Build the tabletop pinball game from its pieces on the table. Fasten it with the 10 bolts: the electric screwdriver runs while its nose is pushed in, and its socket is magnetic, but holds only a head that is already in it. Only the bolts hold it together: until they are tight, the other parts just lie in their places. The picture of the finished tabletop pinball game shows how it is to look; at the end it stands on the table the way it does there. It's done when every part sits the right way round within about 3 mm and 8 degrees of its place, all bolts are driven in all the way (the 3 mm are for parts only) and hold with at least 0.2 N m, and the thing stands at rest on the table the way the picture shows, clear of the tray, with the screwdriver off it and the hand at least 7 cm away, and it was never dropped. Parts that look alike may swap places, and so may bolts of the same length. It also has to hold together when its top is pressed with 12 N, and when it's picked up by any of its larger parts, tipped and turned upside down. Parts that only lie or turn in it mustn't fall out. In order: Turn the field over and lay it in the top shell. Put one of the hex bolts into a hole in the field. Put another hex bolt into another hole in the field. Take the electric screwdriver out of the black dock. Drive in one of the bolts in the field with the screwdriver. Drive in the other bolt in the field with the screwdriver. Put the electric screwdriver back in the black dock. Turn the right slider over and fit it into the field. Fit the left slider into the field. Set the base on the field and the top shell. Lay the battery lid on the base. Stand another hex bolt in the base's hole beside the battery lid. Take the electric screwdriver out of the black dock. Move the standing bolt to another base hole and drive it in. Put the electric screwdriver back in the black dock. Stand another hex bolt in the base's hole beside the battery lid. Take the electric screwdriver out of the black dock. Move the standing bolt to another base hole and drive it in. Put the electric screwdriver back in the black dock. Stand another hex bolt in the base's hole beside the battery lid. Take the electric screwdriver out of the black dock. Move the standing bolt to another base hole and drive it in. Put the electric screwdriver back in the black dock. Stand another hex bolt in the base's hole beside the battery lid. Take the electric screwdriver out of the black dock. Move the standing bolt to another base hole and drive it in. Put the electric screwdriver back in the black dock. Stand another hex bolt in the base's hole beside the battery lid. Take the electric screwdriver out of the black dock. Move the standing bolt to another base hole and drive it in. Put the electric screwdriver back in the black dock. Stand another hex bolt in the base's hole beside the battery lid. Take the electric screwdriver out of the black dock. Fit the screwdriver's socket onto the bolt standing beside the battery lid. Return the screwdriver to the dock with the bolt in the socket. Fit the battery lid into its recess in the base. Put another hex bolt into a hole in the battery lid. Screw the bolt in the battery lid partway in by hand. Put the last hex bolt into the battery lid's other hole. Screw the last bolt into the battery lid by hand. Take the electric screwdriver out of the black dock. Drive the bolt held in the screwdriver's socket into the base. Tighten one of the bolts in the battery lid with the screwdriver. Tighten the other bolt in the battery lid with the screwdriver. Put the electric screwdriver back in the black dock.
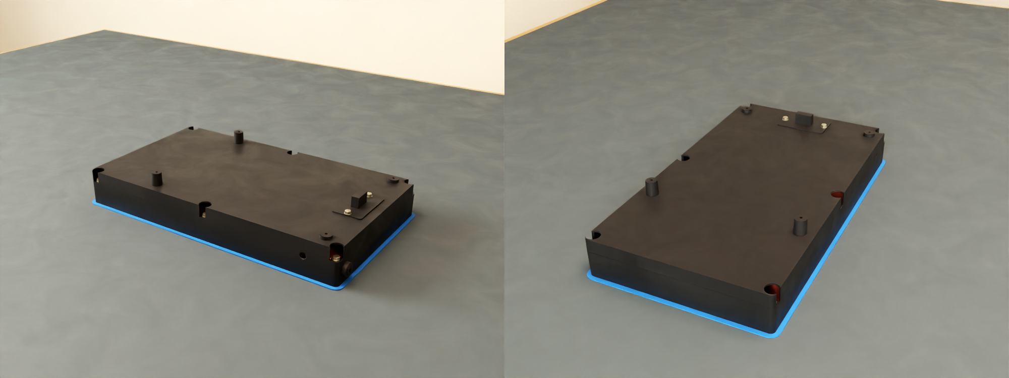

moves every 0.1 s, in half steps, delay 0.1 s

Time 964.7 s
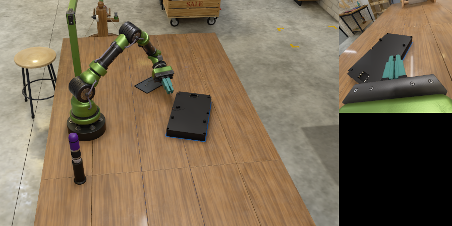C537 R509758632541538417410500455006e463681630

R541500497490446492500
R537502497490450492500
R530504497492456491500
R524512497494466492500
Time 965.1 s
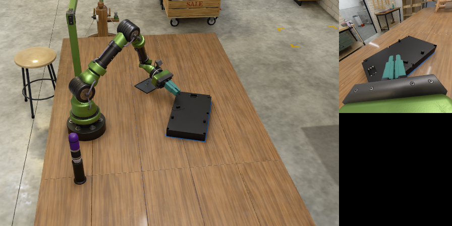C537 R518758631573528437435500424006e462678627

R515520499496476494500
R508524501499486497500
R502522501
R501514498
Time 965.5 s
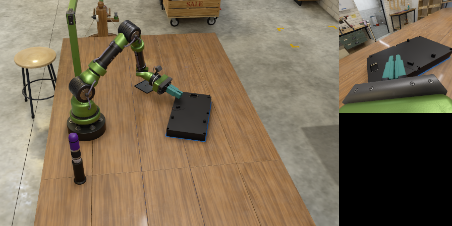C537 R521763631583524449448500415006e463678627

hold
hold
hold
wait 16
R500504500
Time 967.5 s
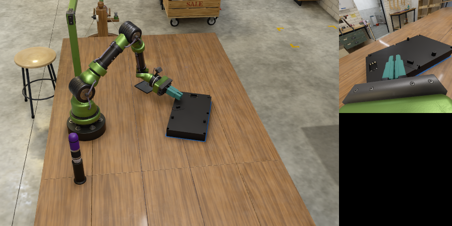C537 R521764631583524449448500415006e464680627

R499510502
R499514502
R500516500
R500514500
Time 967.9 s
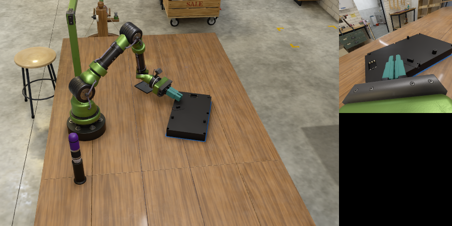C537 R521766631583524449447500415006e464681628

R500510500
R498506499
hold
hold
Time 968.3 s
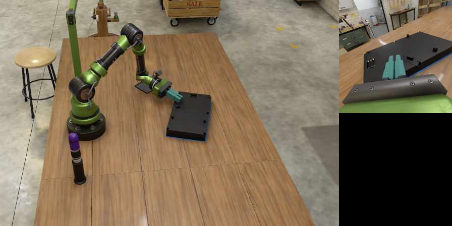C537 R521768631583524449448501415006e465683629

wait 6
R500500500500500500514
hold
hold
hold
hold
hold
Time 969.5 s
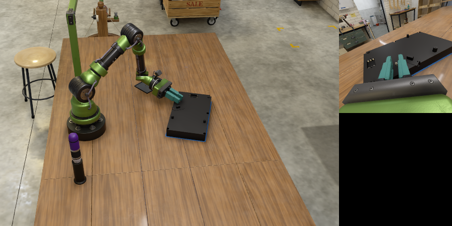C537 R521768631583524449448500415020e465683629

R500500500501500503500
R502500501511494518500e505474458
R502498501520488536500
R500498500526484544500
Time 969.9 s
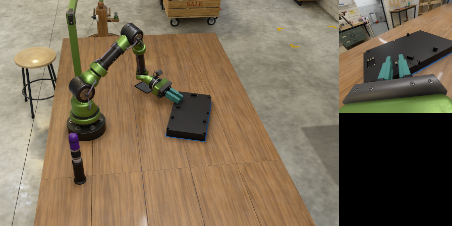C537 R521768631582531452449500414020e466680625

R497502501525484546500
R497504501523484547500
R495504503522484549500e485468415
R495504503520482549500
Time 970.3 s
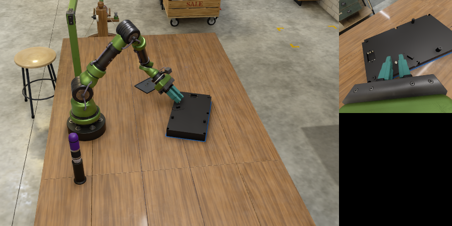C537 R520768631570564469459500409020e463669606

R495504503519482546500
R495506503517482545500
R495506503514482547500
R493506502512482546500
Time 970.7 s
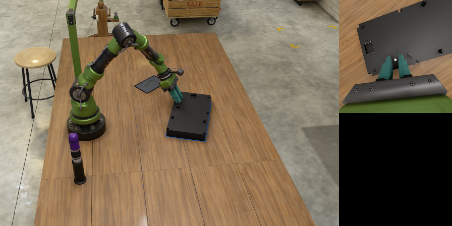C537 R519769632545588487472500404020e462666591

R491506501510480545500e538538449
R491506501508480547500
R494504500505480544500
R496502501503486528500
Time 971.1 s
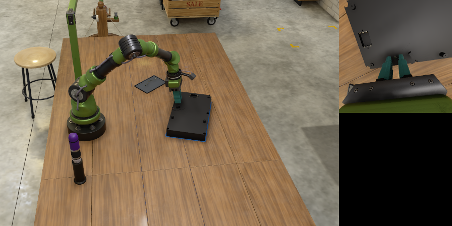C537 R517770632513599498485500401020e469674580

hold
hold
hold
hold
hold
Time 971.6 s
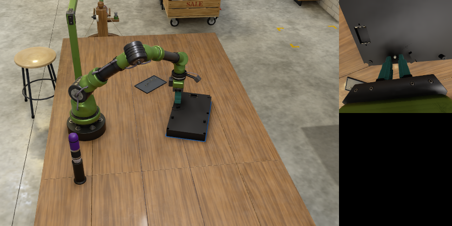C537 R517770632500600500491500400020e472677579

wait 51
R500500500500500500480
hold
hold
hold
hold
hold
